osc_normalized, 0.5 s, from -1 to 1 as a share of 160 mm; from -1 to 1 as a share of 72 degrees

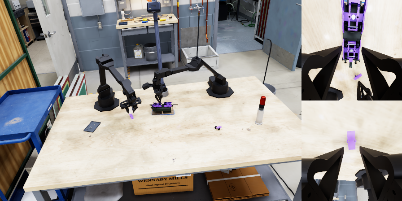R 289 -263 56, -31 -12 -94, 34 -94 0, 32. L 265 -47 110, 0 -1 -100, 99 -14 1, 40. Camera 1719 -132 1003, -85 1 -52, 7 99 -9

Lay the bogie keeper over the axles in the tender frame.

[-0.071, -0.021, -0.137, -0.006, 0.003, -0.004, 0.04, 0.000, 0.000, 0.000, 0.000, 0.000, 0.000, -0.21]
